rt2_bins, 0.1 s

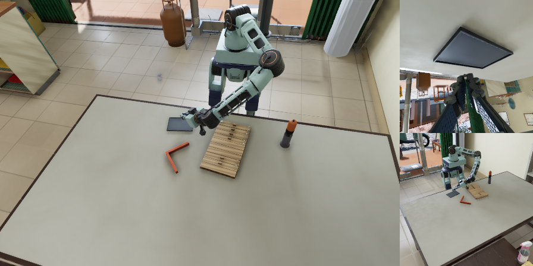R 408 -227 58, -48 -66 -58, 83 -56 -6, 6. Base. Camera 1201 130 1025, -57 -20 -80, -23 97 -8

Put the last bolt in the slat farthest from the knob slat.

0 136 140 132 136 124 140 255 128 128 128
